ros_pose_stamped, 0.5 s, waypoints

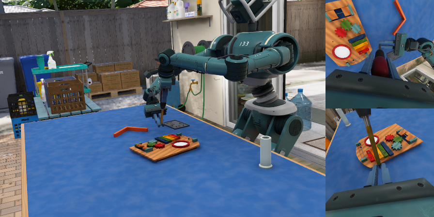R 506 -103 68, 7 82 -56, 100 -9 0, 12. L 515 -20 220, -4 -44 -90, -32 -85 43, 35. Base. Camera 1083 1354 520, -37 -90 -23, -92 39 -7
right_pose: {position: {x: 0.5059, y: -0.1032, z: 0.0684}, orientation: {x: -0.652, y: -0.598, z: -0.344, w: 0.315}}
right_gripper: {position: 0.0119}
left_pose: {position: {x: 0.5146, y: -0.0203, z: 0.2199}, orientation: {x: 0.961, y: -0.161, z: 0.015, w: 0.225}}
left_gripper: {position: 0.0346}
base: {forward: 0.0000, left: 0.0000, turn_left: 0.000}

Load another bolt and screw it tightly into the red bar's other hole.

right_pose: {position: {x: 0.5059, y: -0.1033, z: 0.0687}, orientation: {x: -0.651, y: -0.598, z: -0.345, w: 0.315}}
left_pose: {position: {x: 0.4979, y: -0.0194, z: 0.2346}, orientation: {x: 0.994, y: 0.010, z: -0.009, w: 0.107}}
left_gripper: {position: 0.0003}
